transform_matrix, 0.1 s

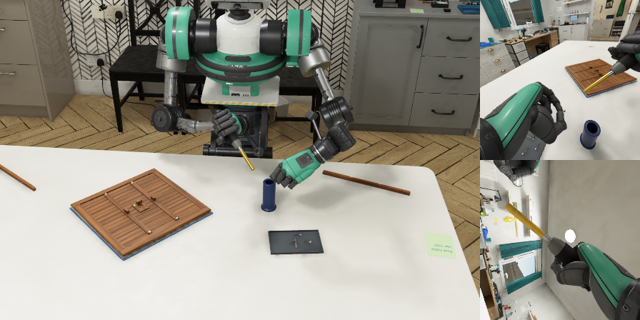R 494 -45 239, 68 -73 -6, 50 40 77, 0, tips 35 65 102, 20 37 69, 5 35 70, -9 30 66, -21 29 65. L 569 156 152, -31 -44 -84, -71 69 -10, 0, tips 18 -38 106, 19 -51 108, 7 -45 63, -10 -43 57, -22 -41 52. Base. Camera 1854 163 1027, -84 -8 -53, -9 100 0
right matrix: 0.534 0.496 0.685 0.494 0.557 0.403 -0.726 -0.045 -0.636 0.769 -0.061 0.239; gripper: 0.000; thumb: 0.035 0.065 0.102; index: 0.020 0.037 0.069; middle: 0.005 0.035 0.070; ring: -0.009 0.030 0.066; little: -0.021 0.029 0.065
left matrix: -0.628 -0.715 -0.308 0.569 -0.571 0.692 -0.442 0.156 0.529 -0.102 -0.842 0.152; gripper: 0.000; thumb: 0.018 -0.038 0.106; index: 0.019 -0.051 0.108; middle: 0.007 -0.045 0.063; ring: -0.010 -0.043 0.057; little: -0.022 -0.041 0.052
base: 0.000 0.000 0.000

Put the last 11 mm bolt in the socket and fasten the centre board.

right matrix: 0.585 0.380 0.717 0.488 0.616 0.367 -0.697 -0.023 -0.527 0.849 -0.020 0.234; thumb: 0.034 0.070 0.099; index: 0.020 0.042 0.054; middle: 0.006 0.043 0.056; ring: -0.011 0.041 0.053; little: -0.023 0.041 0.048
left matrix: -0.630 -0.713 -0.308 0.568 -0.569 0.693 -0.441 0.156 0.528 -0.103 -0.843 0.152; thumb: 0.018 -0.042 0.104; index: 0.020 -0.047 0.105; ring: -0.011 -0.043 0.056; little: -0.021 -0.041 0.052
